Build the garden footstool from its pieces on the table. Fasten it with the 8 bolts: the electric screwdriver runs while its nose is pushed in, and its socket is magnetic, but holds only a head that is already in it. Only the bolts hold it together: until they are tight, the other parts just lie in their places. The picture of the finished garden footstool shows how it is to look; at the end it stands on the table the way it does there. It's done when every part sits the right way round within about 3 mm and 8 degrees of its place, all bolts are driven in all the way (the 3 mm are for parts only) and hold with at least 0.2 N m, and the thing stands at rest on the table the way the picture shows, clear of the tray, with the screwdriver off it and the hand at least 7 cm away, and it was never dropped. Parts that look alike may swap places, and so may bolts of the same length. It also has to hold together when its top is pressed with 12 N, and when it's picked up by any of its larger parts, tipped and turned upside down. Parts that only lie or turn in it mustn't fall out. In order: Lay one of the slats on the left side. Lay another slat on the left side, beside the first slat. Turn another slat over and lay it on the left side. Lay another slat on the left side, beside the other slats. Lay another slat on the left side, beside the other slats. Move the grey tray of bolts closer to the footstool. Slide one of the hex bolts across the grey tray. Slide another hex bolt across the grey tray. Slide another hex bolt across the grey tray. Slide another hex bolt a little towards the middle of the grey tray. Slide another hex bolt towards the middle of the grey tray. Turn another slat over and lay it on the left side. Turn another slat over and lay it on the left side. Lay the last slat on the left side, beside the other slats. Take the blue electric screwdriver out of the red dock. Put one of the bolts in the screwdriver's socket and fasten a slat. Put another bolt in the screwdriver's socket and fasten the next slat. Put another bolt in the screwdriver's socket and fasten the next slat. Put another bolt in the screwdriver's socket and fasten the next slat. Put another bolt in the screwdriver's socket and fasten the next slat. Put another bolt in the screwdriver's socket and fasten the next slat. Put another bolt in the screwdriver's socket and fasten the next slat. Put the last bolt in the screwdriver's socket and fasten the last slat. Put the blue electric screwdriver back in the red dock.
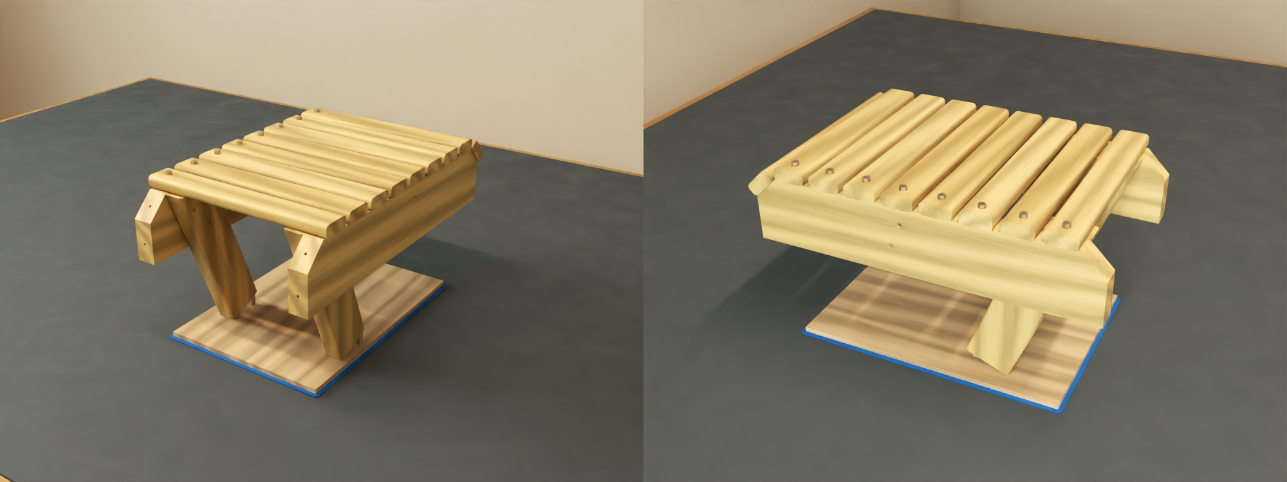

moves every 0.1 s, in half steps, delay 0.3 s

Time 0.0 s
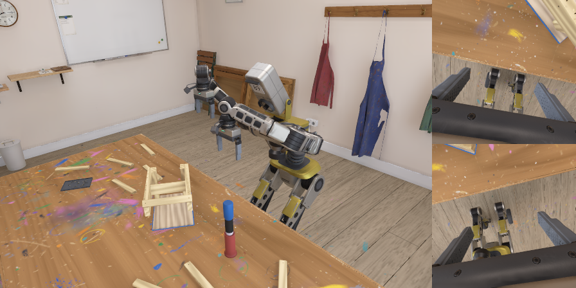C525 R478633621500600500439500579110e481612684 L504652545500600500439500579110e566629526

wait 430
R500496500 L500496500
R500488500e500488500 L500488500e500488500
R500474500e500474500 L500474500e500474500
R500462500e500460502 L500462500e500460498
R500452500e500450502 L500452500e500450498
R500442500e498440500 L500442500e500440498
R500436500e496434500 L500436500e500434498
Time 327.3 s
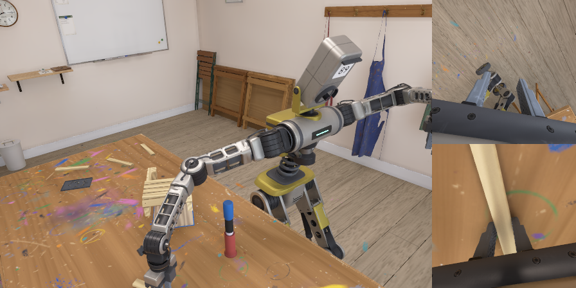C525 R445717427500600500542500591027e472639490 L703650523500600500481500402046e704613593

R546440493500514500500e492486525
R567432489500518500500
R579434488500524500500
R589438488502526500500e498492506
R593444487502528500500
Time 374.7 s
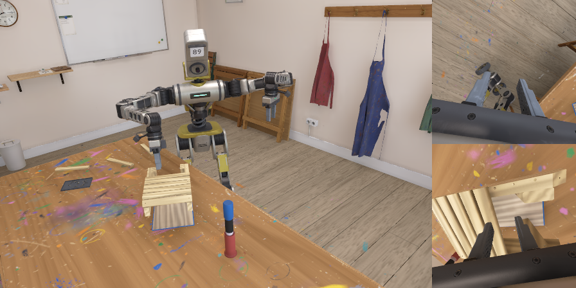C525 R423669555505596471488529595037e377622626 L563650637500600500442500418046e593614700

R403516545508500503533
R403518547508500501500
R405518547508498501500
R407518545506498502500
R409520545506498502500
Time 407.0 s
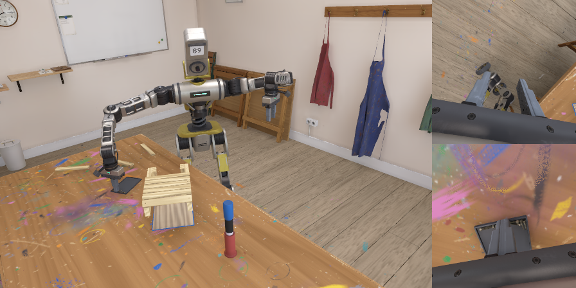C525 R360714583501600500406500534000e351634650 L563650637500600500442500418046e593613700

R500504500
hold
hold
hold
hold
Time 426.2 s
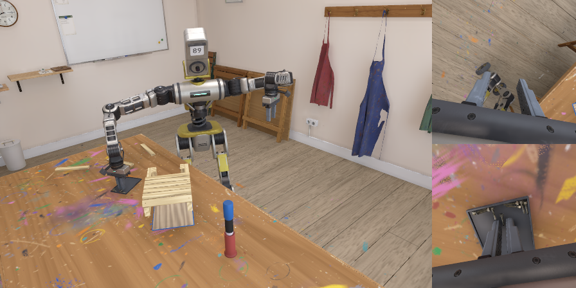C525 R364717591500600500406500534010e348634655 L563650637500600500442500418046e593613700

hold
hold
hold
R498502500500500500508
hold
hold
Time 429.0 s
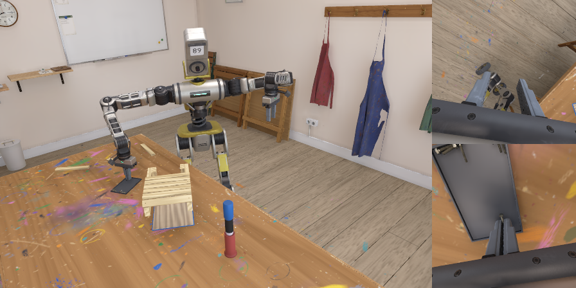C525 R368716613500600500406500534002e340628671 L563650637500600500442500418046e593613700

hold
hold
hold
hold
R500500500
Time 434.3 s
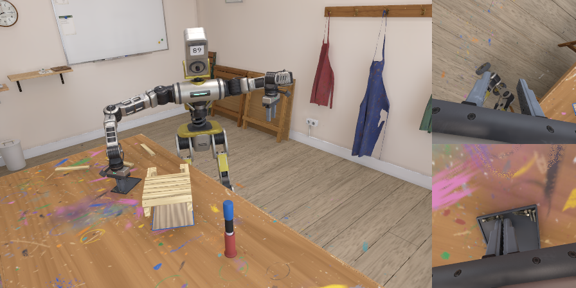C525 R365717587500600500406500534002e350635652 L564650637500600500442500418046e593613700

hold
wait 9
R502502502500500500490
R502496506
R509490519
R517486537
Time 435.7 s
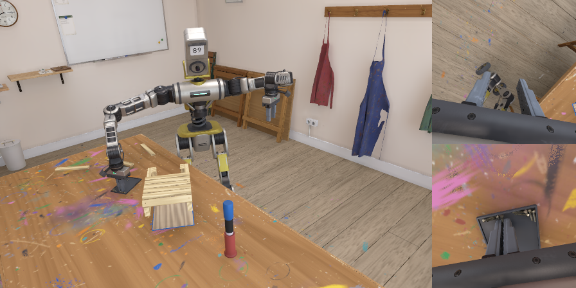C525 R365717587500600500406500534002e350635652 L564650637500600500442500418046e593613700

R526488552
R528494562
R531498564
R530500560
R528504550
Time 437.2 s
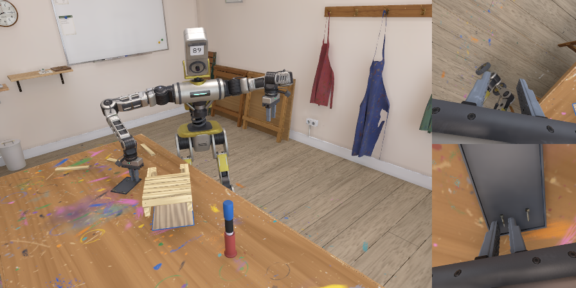C525 R377717610500600500406500534014e342630665 L563650637500600500442500418046e593613700

hold
R498498498
R494490494
R483484485
R470482470
R457484455
R448488448
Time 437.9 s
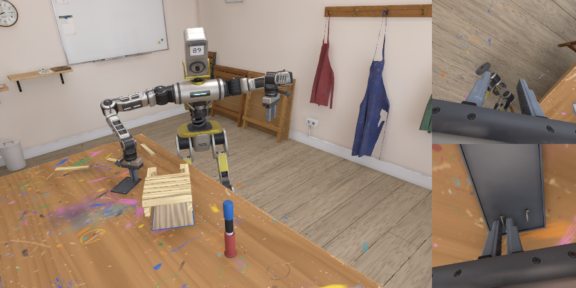C525 R377716610500600500406500534010e342630665 L563650637500600500442500418046e593613700

R442492446500500500490
R442494446
R444496448e514502469
R446498450
R450496451
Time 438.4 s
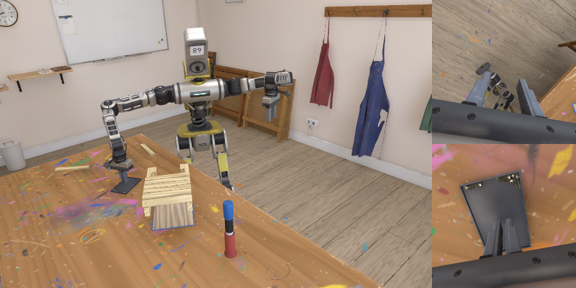C525 R365713599500600500406500534000e344631662 L563650637500600500442500418046e593613700

R461498463
R474500474
R485500483
R491500491
hold
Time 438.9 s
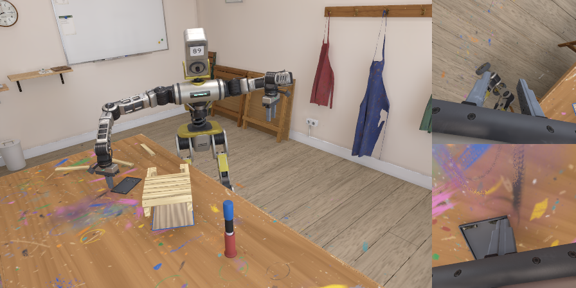C525 R352712586500600500406500534000e348633654 L563650637500600500442500418046e593613700

R500500498
hold
hold
hold
hold
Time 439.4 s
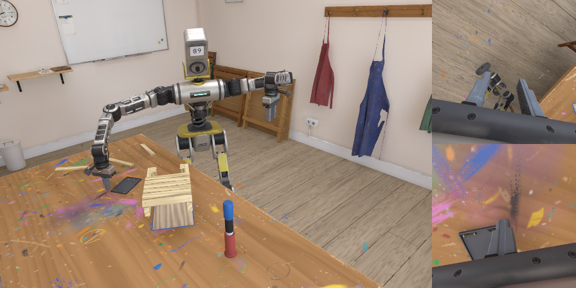C525 R350712583500600500406500534000e350633652 L563650637500600500442500418046e593613700

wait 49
R500504502
R500506502
R500512504
R500516504
R502518504
R500512502
R500506502
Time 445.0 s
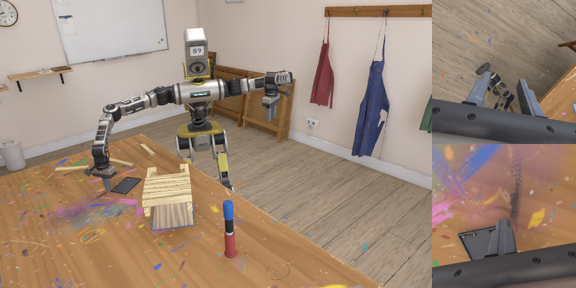C525 R350713584500600500406500534000e350634652 L563650637500600500442500418046e593613700

R502502506
R503502512
R505500516
R505500518
R507500520
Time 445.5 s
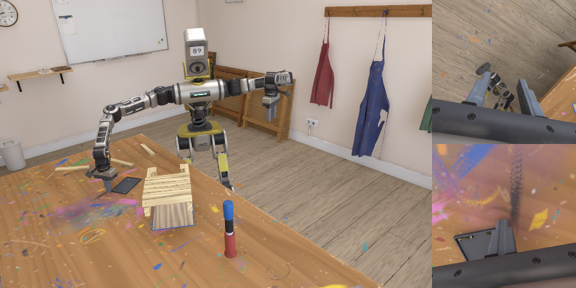C525 R350716585500600500406500534000e350634652 L563650637500600500442500418046e593613700

R507500520
R507498518
R507500518
R505500520
R505500520
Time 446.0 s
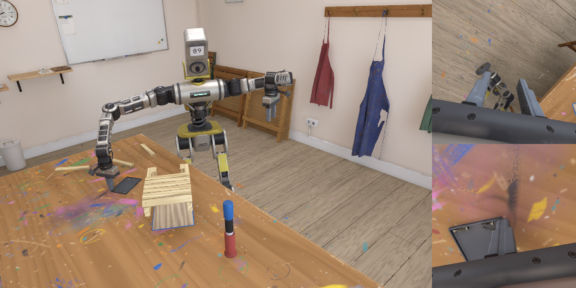C525 R352716589500600500406500534000e347633656 L563650637500600500442500418046e593613700

R505500520
R507502518
R507500518
R507500518
R505500516
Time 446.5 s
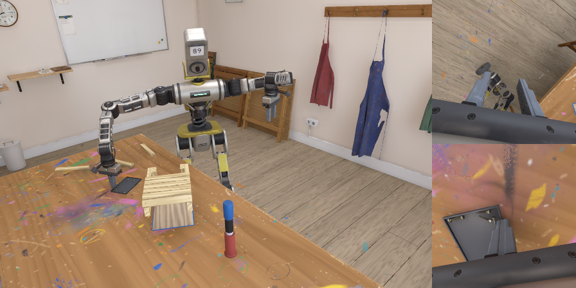C525 R353716594500600500406500534000e345632660 L563650637500600500442500418046e593613700

R503500510
R504500506
hold
R500500498
R498496494
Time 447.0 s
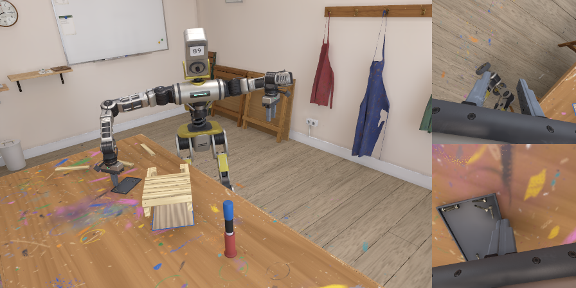C525 R355716598500600500406500534000e343631663 L563650637500600500442500418046e593613700

R500490494
R499482484
R494480468
R493484454
R490492451
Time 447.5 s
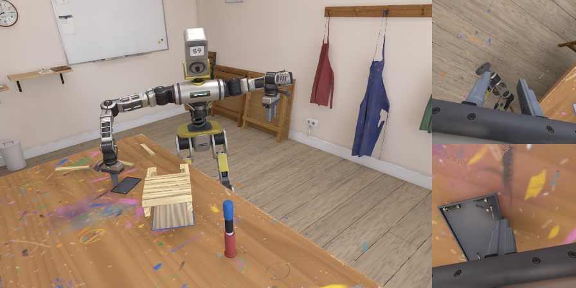C525 R355715598500600500406500534000e343631663 L563650637500600500442500418046e593613700

R491498453
R491502461
R496502470
R497500482
R497498490
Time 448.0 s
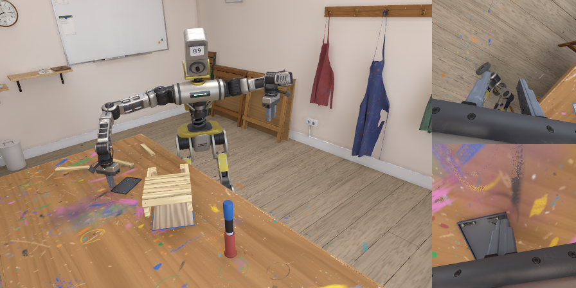C525 R353712587500600500406500534000e348633655 L563650637500600500442500418046e593613700

hold
R502500500
hold
hold
hold
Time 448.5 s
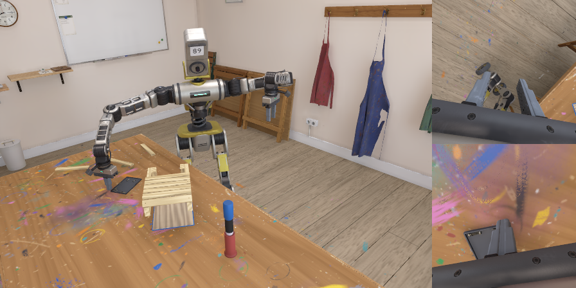C525 R352712582500600500406500534000e350634651 L563650637500600500442500418046e593613700

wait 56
R500500500500500500514
R500500506500500500510
R503500514
R506500532
R512498549
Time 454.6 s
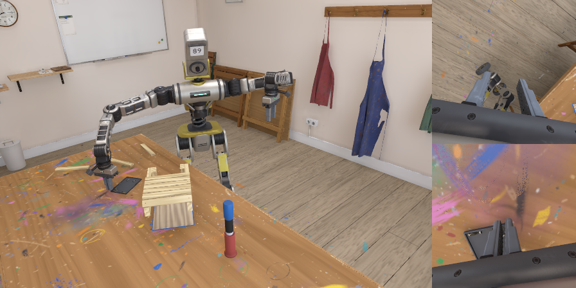C525 R352712583500600500406500534014e350634651 L563650637500600500442500418046e593613700

R514498553
R516498549
R513498537
R508498524
R505500512
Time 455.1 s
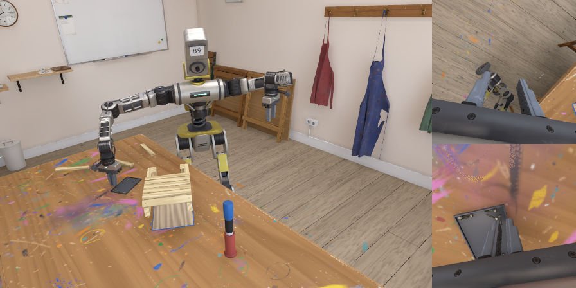C525 R355711593500600500406500534010e345632659 L563650637500600500442500418046e593613700

hold
hold
hold
hold
hold
hold
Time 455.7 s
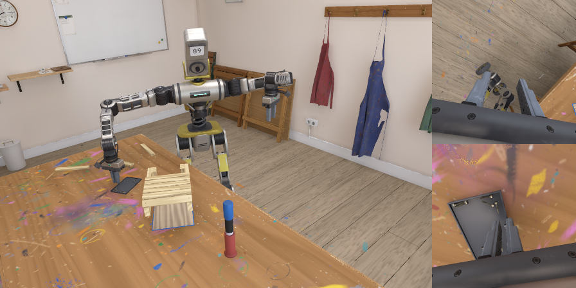C525 R357711598500600500406500534010e343630664 L563650637500600500442500418046e593613700

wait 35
R502502504
R503506510
R503514514
R503522514
R503520510
R502516506
hold
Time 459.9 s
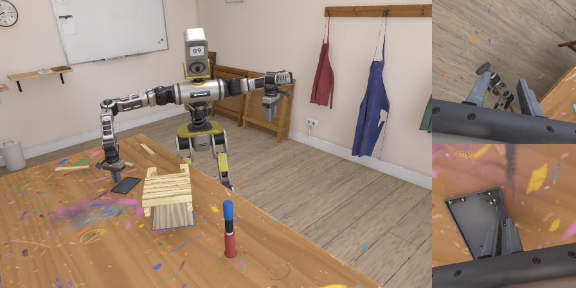C525 R357713600500600500406500534010e343630664 L563650637500600500442500418046e593613700

hold
hold
R498500500500500500497
hold
hold
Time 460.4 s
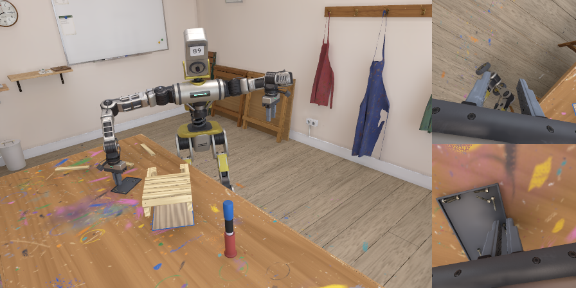C525 R358716601500600500406500534010e343631664 L563650637500600500442500418046e593613700

R500500500
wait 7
R504500500
R510496497
R522496494
R536496493
R546498493
R548500493
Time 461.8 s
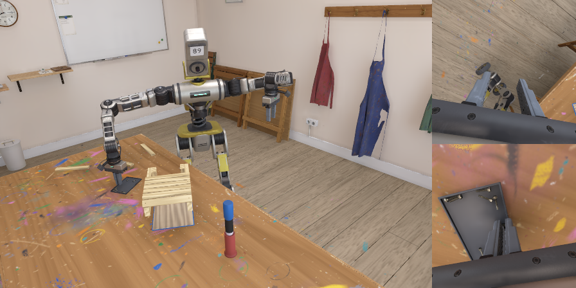C525 R359715600500600500406500534007e343631664 L563650637500600500442500418046e593613700

R542500493
R534500494e509498483
R524502494
R514504497
R508504499
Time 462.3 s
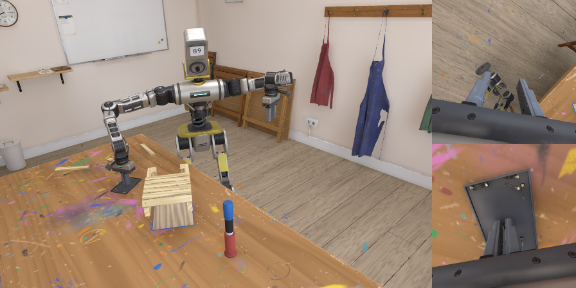C525 R370715599500600500406500534007e345632660 L563650637500600500442500418046e593613700

R502502500500500500505
R500500500
hold
hold
hold
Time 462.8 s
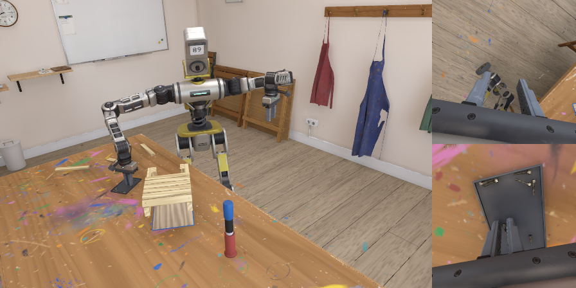C525 R373716598500600500406500534012e346632658 L563650637500600500442500418046e594612700

R498494498
R496488496
R483484489
R467484480500500500488
R454488471
R450492467
R447496466
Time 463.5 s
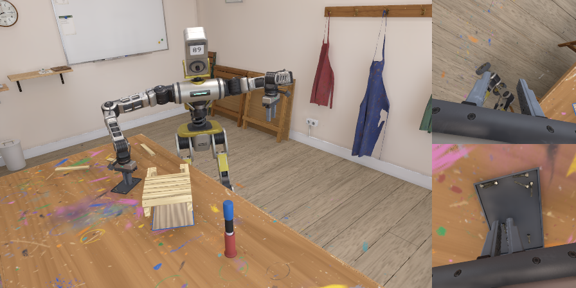C525 R371714597500600500406500534012e346632658 L563650637500600500442500418046e594612700

R450498467
R456500473
R464500478
R475500484
R485500491
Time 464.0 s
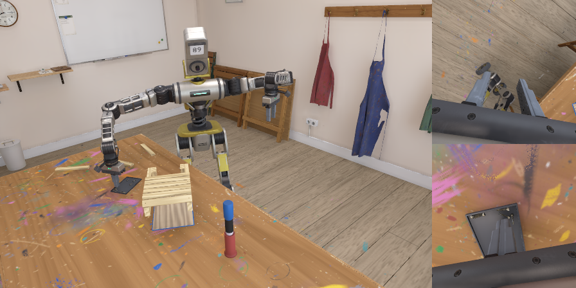C525 R358712588500600500406500534000e347632655 L563650637500600500442500418046e594612700

R494500494
R498500498
hold
hold
hold
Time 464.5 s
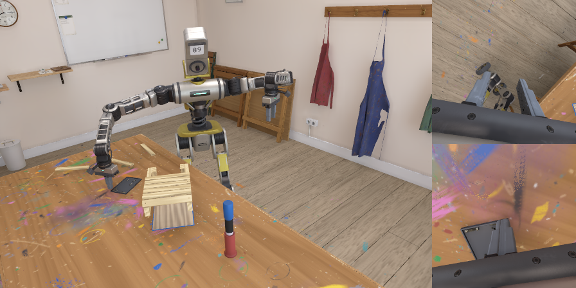C525 R352712585500600500406500534000e349633653 L563650637500600500442500418046e594612700

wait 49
R500504502
R500508504
R498512506
R498516506
R498516506
R498512504
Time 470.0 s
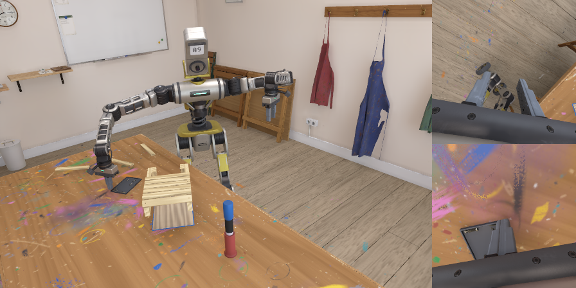C525 R352712585500600500406500534000e349634653 L563650637500600500442500418046e594612700

R500506504
R502502506
R505500510
R507500516
R507500518500504500500
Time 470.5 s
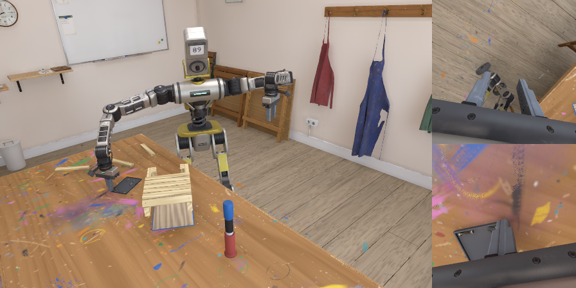C525 R352716587500600500406500534000e349634654 L563650637500600500442500418046e594612700

R507500518500510500500
R509500517500520500500
R507500518500530500500
R509500517500534500500
R511500517500534500500
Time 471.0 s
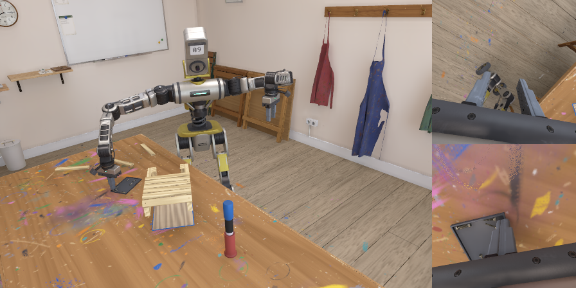C525 R354716590500600500407500537000e347633657 L563650637500600500442500418046e594612700

R511500515500530500500
R511500515500522500500
R513500515500514500500
R513500515
R513500515
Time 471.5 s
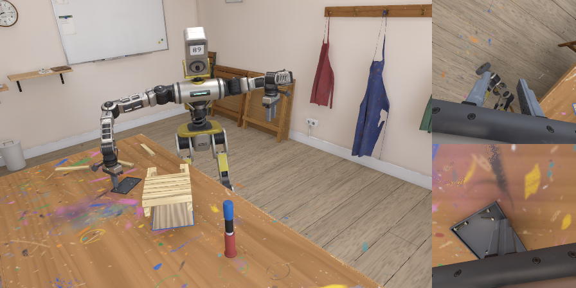C525 R356716595500600500421500562000e345632660 L563650637500600500442500418046e594612700

R513500515
R511500513
R509502509
R504502506
R502500502
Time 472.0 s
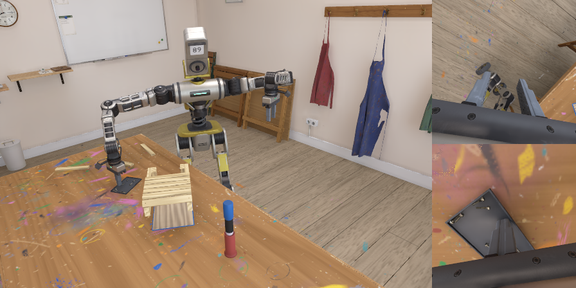C525 R360716599499600500425500566000e344631663 L563650637500600500442500418046e594612700

hold
R498500496
R496496496500504498500
R498490496500510498500
R498484496500526500500
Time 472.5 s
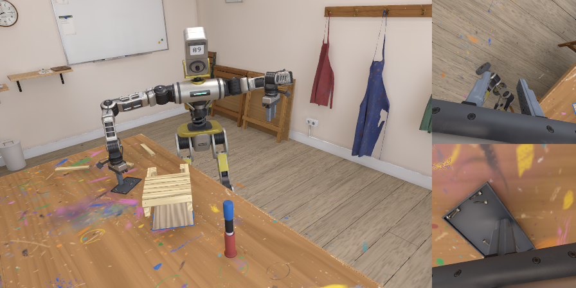C525 R361716600499600500425500566000e343631663 L563650637500600500442500418046e594612700

R495486492500548500500
R493488488500566500500
R493490486500578500500
R491492487500582500514
R489496487500584500510
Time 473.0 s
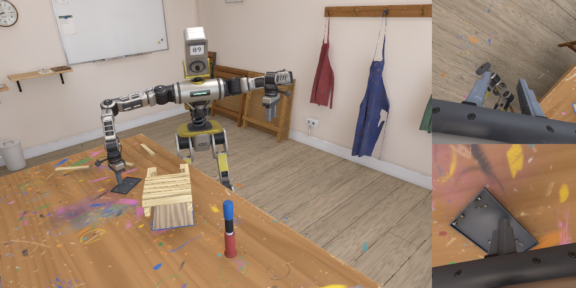C525 R360713599500600500440500580000e343630664 L563650637500600500442500418046e594612700

R489498487500584500500
R491498487500584500500
R491500487500582500500e505496488
R491500487500578500500
R491500489500568500500
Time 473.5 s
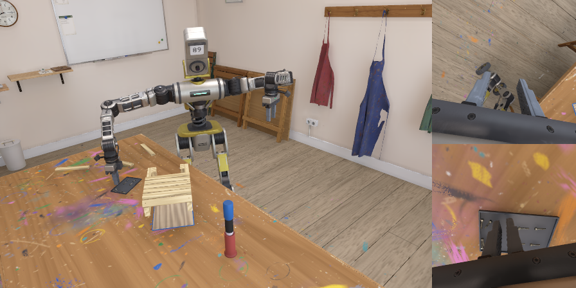C525 R357711595500600500510500599010e344631662 L563650637500600500442500418046e594612700

R493500492500556500500
R495500492500542500500
R498500494500528500500
R498500498500514500500
hold
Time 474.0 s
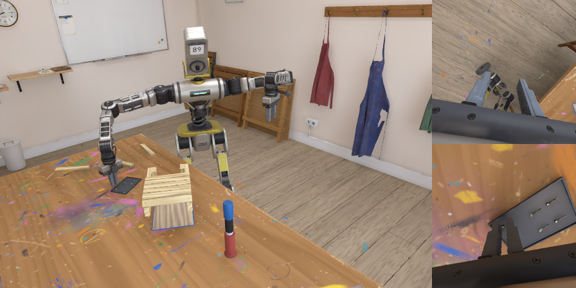C525 R355711592500600500569500572010e345631659 L563650637500600500442500418046e594612700

hold
hold
hold
hold
hold
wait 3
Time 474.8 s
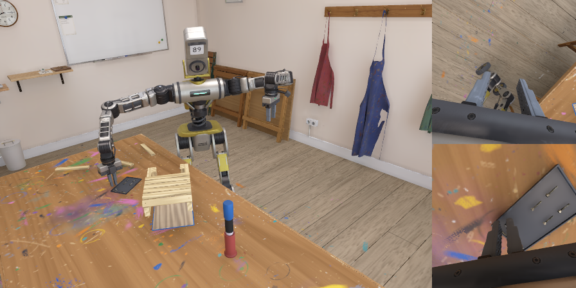C525 R355711592500600500578500562010e346631659 L563650637500600500442500418046e594612700

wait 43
R502504498500502500500
R504510496
R506516496
R506520496
R504518496
R500512498
R498506500
R500502500
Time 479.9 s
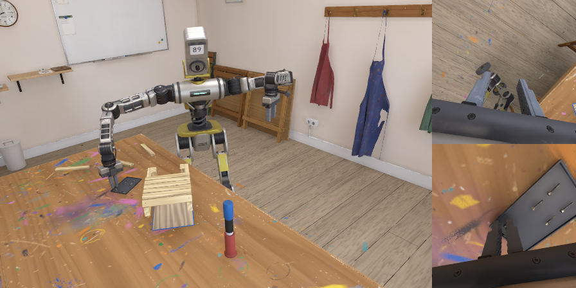C525 R356714591500600500579500562010e347633657 L563650637500600500442500418046e594612700

hold
R500500500500500502497
R500500500500500500508
R500502500500500500497
R500500500500502500497
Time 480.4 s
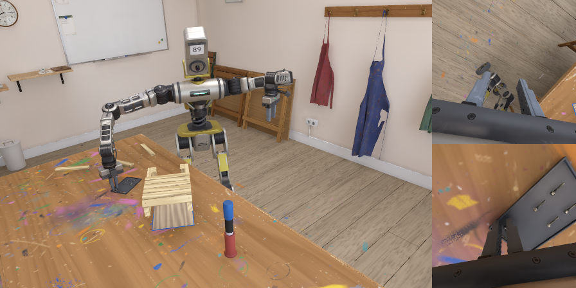C525 R356716591500600500579500562008e347633657 L563650637500600500442500418046e594612700

hold
R500502500500500500500
hold
R500502500500500500508
hold
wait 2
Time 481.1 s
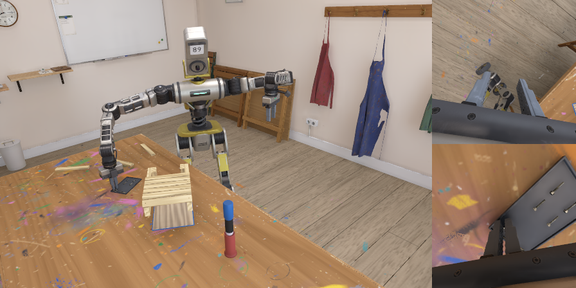C525 R356716591500600500579500561006e347633657 L563650637500600500442500418046e594612700

hold
R500502500500500500490
R500500504500494500500
R503498508500484500500
R505496516500470500500
R508502522500456500500
R508500524500452500500
R497500490500520500500
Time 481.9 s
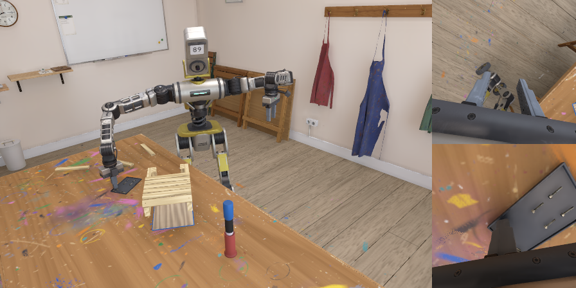C525 R356715592500600500574500567000e346633657 L564650637500600500442500418046e594612700

hold
R497500490
hold
hold
hold
